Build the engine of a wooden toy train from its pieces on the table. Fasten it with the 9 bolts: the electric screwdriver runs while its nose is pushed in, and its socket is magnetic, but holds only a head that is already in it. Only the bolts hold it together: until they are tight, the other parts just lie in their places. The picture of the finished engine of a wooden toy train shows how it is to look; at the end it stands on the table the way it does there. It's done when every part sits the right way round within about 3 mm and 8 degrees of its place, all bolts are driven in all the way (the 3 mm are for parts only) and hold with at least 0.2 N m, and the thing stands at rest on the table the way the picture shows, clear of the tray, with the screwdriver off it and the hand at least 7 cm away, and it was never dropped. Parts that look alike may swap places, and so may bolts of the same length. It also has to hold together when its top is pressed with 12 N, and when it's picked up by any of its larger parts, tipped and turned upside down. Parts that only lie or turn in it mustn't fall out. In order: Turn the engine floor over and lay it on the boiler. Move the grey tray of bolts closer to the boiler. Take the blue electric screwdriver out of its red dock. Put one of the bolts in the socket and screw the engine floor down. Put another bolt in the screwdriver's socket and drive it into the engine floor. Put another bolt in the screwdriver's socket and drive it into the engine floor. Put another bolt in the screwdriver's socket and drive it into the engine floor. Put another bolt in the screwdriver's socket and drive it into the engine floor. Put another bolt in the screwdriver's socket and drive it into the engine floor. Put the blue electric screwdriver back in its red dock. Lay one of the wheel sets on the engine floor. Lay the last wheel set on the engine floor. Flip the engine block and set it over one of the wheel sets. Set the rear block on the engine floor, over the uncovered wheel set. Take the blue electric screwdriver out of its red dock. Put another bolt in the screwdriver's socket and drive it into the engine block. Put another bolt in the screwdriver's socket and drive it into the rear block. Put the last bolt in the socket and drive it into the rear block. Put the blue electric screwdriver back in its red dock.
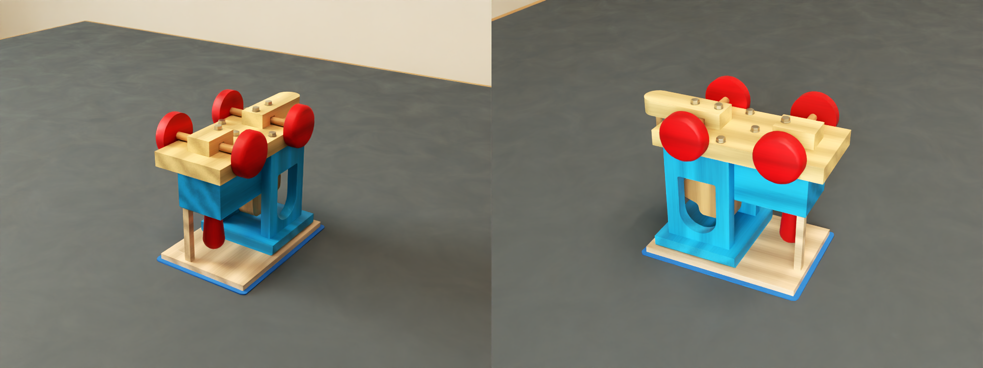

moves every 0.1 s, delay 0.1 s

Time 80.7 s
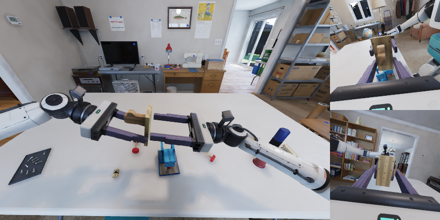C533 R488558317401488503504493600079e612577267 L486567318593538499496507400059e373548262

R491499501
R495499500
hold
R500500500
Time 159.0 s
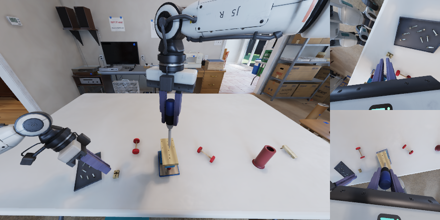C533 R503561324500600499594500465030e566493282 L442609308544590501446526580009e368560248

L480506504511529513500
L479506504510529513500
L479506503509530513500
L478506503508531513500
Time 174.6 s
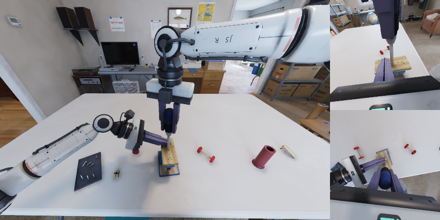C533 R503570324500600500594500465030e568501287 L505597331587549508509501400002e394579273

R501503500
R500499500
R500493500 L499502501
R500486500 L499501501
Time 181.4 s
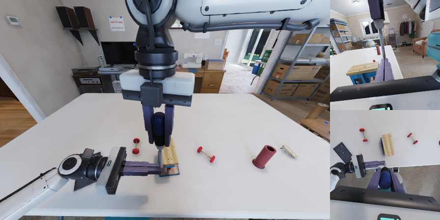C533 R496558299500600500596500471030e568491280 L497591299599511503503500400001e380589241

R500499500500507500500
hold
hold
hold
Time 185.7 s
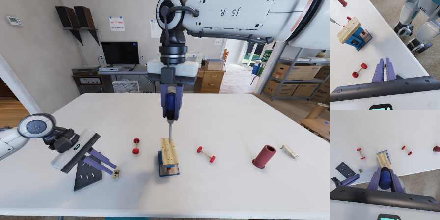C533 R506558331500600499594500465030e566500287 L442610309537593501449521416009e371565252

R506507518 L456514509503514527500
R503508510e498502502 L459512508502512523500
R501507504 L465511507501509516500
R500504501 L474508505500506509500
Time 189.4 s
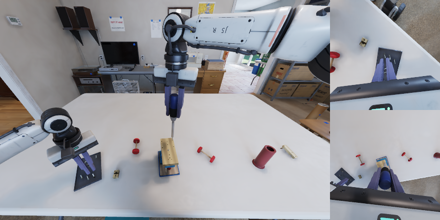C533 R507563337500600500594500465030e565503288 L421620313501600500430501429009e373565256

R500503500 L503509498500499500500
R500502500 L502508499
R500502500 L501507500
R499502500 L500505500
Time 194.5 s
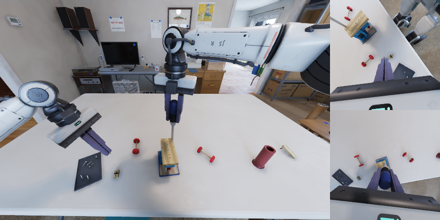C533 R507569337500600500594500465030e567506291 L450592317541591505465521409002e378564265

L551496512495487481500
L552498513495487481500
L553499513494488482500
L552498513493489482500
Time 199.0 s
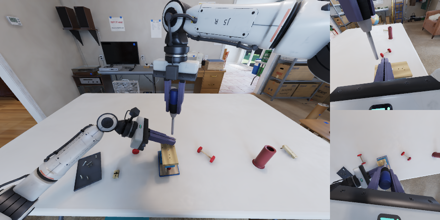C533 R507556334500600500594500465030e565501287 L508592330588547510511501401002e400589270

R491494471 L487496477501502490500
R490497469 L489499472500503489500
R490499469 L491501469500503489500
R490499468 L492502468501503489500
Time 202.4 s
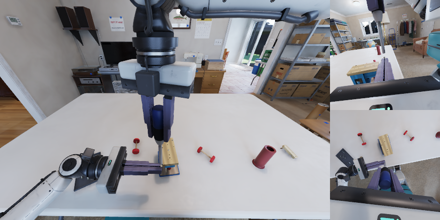C533 R496553300500600499594500465030e568492280 L497591300599511503503500400002e389600236

R501507501
R501507500
R500506499500498500500
R500505500500493500500
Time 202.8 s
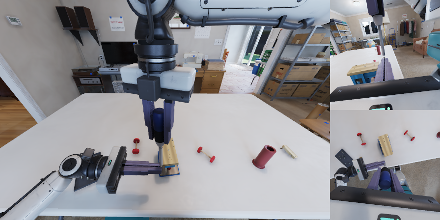C533 R496556300500600499594500466030e569493281 L497591300599511503503500400002e389600236

R500503500500486500500
R500501499500479500500
R500500499500474500500
R500500499500472500500
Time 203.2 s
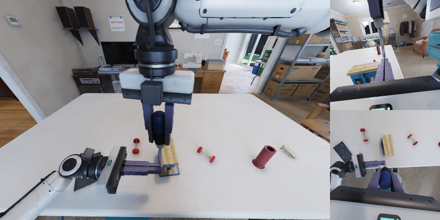C533 R496557300500600499599500490030e569496283 L497592300599512503503500400002e389600236

R501500499500472500500 L500499500500500499500
R501501499500472500500
R501501500500472500500
R501500501499472500500
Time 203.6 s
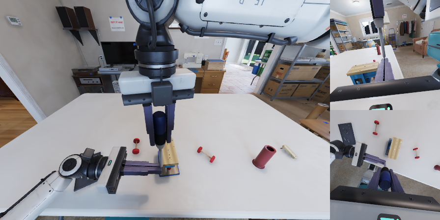C533 R496557299500600500595500533030e570499286 L497592300599511503503500400002e389600236

R501500501499473500500
R500501501500474500500
R499500500500481500500
R499500500500501500500e500497498
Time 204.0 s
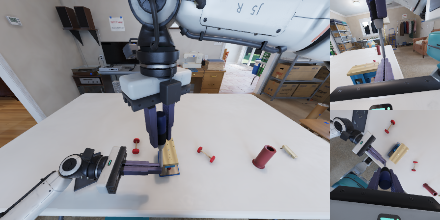C533 R496557299500600499574500567030e569503288 L497591300599511503503500400002e389600236

R500500499500518500500
R500499498500526500500
R500499499500528500500
R500500500500528500500
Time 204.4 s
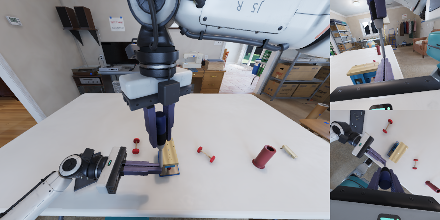C533 R496557299500600499589500545030e570499286 L497591300599511503503500400001e390600236

R500500500500528500500
R499500500500528500500
R499500500500528500500
R499500500500528500500
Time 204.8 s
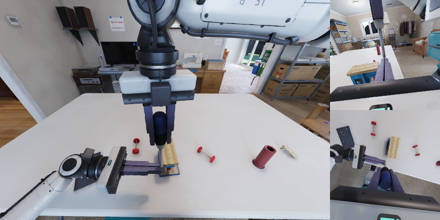C533 R496557300500600499600500504030e569496284 L497591300599511503503500400001e390600236

R499500500500526500500
R499500500500521500500
R499500499500514500500
R500500499500507500500
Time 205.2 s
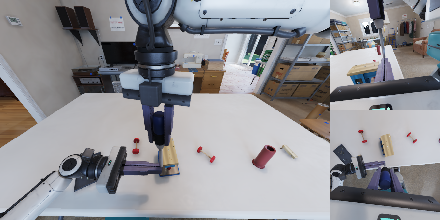C533 R496557300500600499595500469030e569494282 L497592300599511503503500400002e390600236

hold
hold
hold
hold
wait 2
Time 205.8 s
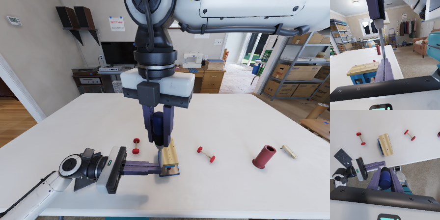C533 R496557300500600500594500465030e569494282 L497591300599511503503500400000e390600236

hold
hold
hold
hold
hold
hold
R500499500
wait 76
L500500500500500500514
L500500500500500500509
hold
hold
L499500500
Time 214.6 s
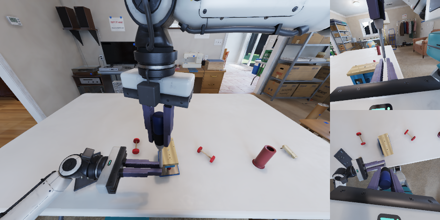C533 R496557300500600499594500465030e569494282 L497591300599511503503500400010e390600236

L497500500
L493500499
R500498500 L487499499501500501500
R500497500 L481500501503500503500
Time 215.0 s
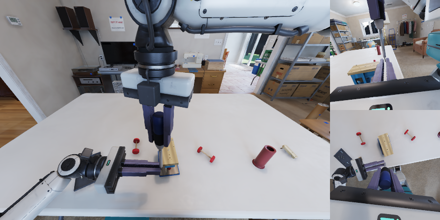C533 R496557300500600499594500465030e569494282 L495591300599511503503501400009e388599235

R500496502 L475503505505499507500
R500497507 L471508509509499512500
R500498514 L468513514515499518500
R500499523 L465515518518499523500
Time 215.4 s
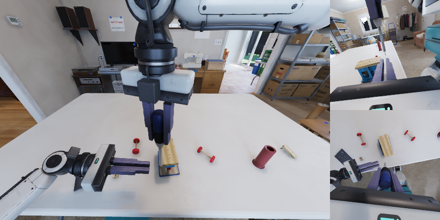C533 R496556302500600499594500465030e568494282 L483594303597524507504512401009e380591235

R499500531 L464515519519501526500
R498502536 L463514519518502528500
R499503539 L462514519517504529500
R499502539 L461514519516505529500
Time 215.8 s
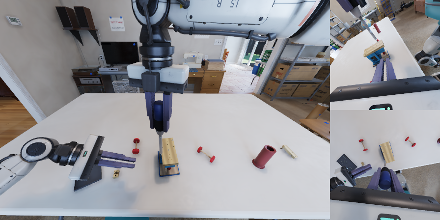C533 R495557316500600499594500465030e563499286 L467600311580557516491539408009e373579239

R499502539 L460513520515507529500
R499504535 L460513520514508529500
R499506528 L461514519512509530500
R499507519 L461514518509510530500
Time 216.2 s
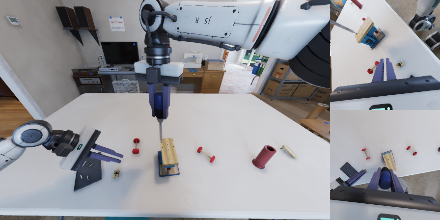C533 R495559332500600498594500465030e555504289 L450607320552582525461548421009e372573247

R500508510 L460512518507511530500
R500507504 L459511518506512531500
R500504500 L458510517504512531500
L459509517502512529500
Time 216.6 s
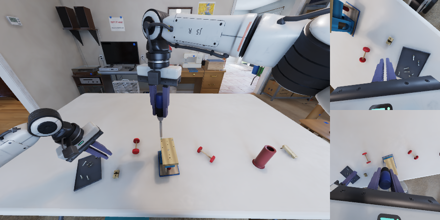C533 R495562336500600499594500465030e554506290 L432612328515595528430530436009e375571256

L460508517501511526500
R500499500 L465507516500508521500
L473506513500505513500
L482504509500502506500
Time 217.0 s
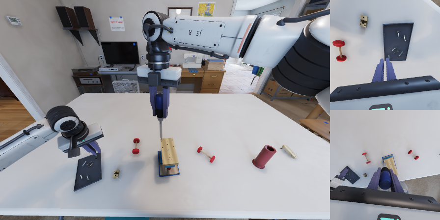C533 R495562336500600499594500465030e554506290 L415615335486595529415503447009e377569261

L490502505
L496501502500500501500
hold
hold
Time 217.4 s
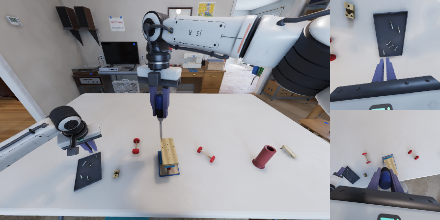C533 R495562336500600499594500465030e554506290 L411616337482594529414500448009e377569261

hold
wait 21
R501500500 L500502499
R501501499 L501504497
R501502499 L503507495500499500500
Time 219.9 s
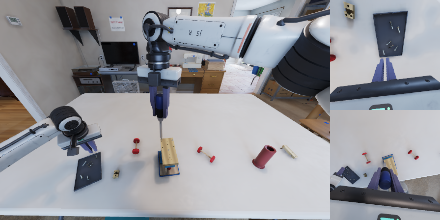C533 R495563336500600499594500465030e555506290 L411617337482594529414500448009e377570260

R501502500 L504509494
R501503500 L504510495
R500504500 L502509496
R500503500 L501508498
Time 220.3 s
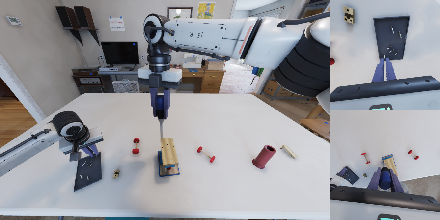C533 R495564335500600499594500465030e555506291 L413621335482594529415500448009e377571259

R500502500 L500507500
R501502500 L500505500
R501502500 L500503500
hold
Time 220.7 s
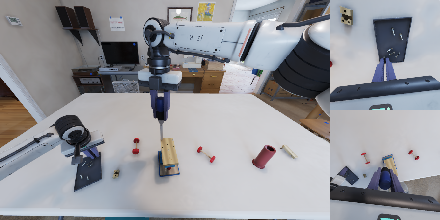C533 R495566336500600499594500465030e556507291 L413623334482594529415500448009e377572258

hold
L500501500501500500491
hold
hold
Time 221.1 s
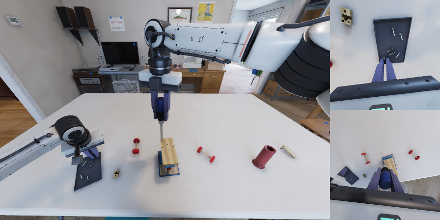C533 R495566336499600499594500465030e556507291 L413623334482594530415500448009e377572258

hold
hold
hold
hold
hold
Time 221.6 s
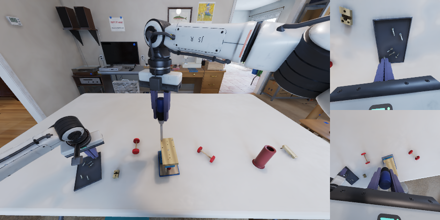C533 R495566336499600499594500465030e556507291 L413623334482594530415500448002e377572258

hold
hold
hold
R500502500
R500506500
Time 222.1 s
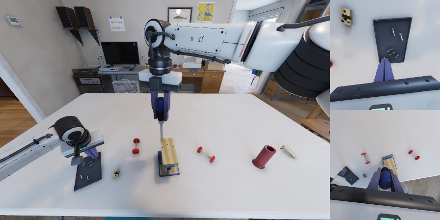C533 R495566336499600499594500465030e556507291 L413623334482594530415500448002e377572258

R500509500
R500509500
R500510500
hold
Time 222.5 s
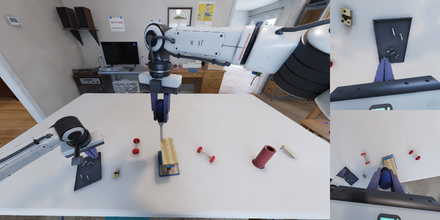C533 R495568336499600500594500465030e556508292 L413623335482594530415501448002e377572258

hold
hold
hold
hold
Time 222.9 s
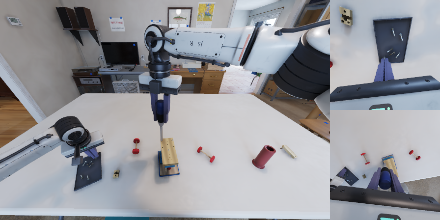C533 R495568336499600500594500465030e556508292 L413623335482594530415501448002e377572258

hold
hold
hold
hold
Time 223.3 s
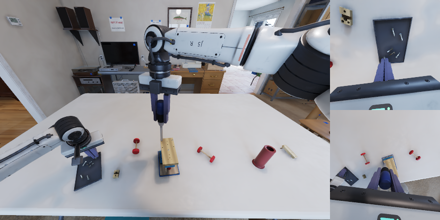C533 R495568336499600500594500465030e556508292 L413623335482594530415501448002e377572258

hold
R501507500
hold
R500507500
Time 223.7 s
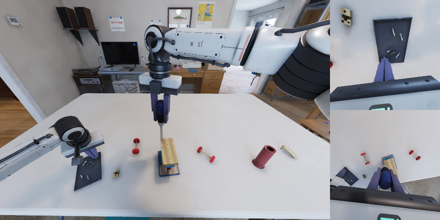C533 R495568336499600500594501465030e557508292 L413623335482594530415501448002e377572258

R500508500
hold
hold
hold
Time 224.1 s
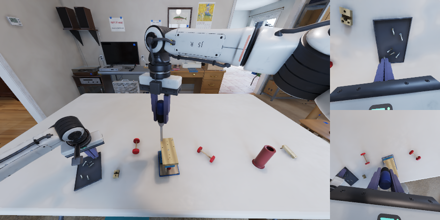C533 R495569336499600500594501465030e557508292 L413623335482594530415501448002e377572258

hold
L500499500
L501496499
L502493497
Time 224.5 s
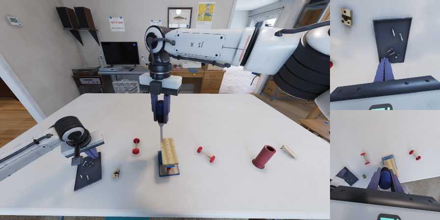C533 R495569336499600500594501465030e557508292 L413623334482594530415500448002e377572258

L503494492
L506497487
R500507500 L507499483
L508501482
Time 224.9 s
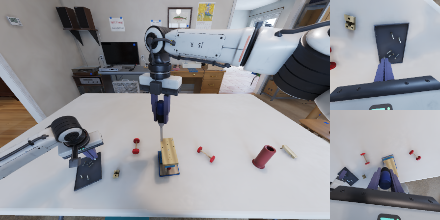C533 R495569336499600500594501465030e557508292 L415621330482594530415501448002e375571256

R500508500 L509502482
L509501483
L507502484
L505504488
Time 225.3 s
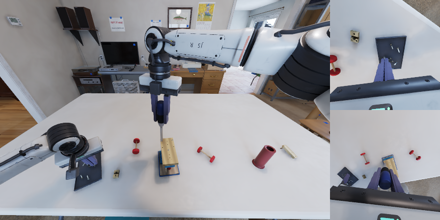C533 R495569336499600500594501465030e557508292 L419621321482594530415501448002e374571254

L504505494
L502506498
L501506500
L500504501
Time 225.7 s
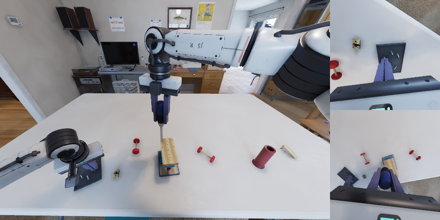C533 R495569336499600500594501465030e557508292 L420623319482594530415500448002e374572253

L500502501
R500508500
hold
hold
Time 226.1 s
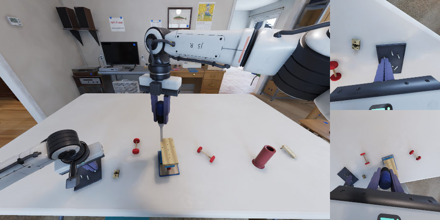C533 R495569336499600500594501465030e557508292 L420623319482594530415500447002e374572253

hold
hold
hold
hold
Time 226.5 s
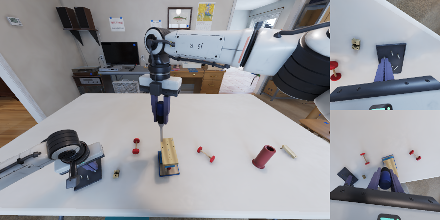C533 R495569336499600500594501465030e557508292 L420623319482594530415500447002e374572253

R500508500
L500502501500500500514
L500502501500500500509
hold
